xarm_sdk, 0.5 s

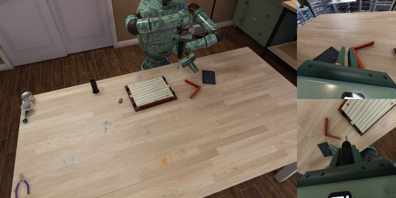R 509 -41 298, 1 0 -100, -51 -86 0, 33. L 525 97 103, 88 29 -38, 17 -93 -32, 11. Base. Camera 1466 -570 1030, -64 20 -74, 32 95 -1
right.set_servo_cartesian([508.6, -40.7, 297.6, -179.7, -0.5, -30.6])
right.set_gripper_position(254)
left.set_servo_cartesian([525.2, 97.5, 102.8, -140.0, -60.7, -26.0])
left.set_gripper_position(83)
base.move(0.0, 0.0, 0.0)

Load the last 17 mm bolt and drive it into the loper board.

right.set_servo_cartesian([485.7, -151.9, 278.1, -180.1, -0.3, -30.6])
right.set_gripper_position(0)
left.set_servo_cartesian([532.9, 164.7, 88.9, -145.1, -27.5, -11.1])
base.move(-0.1, 0.0, 0.0)
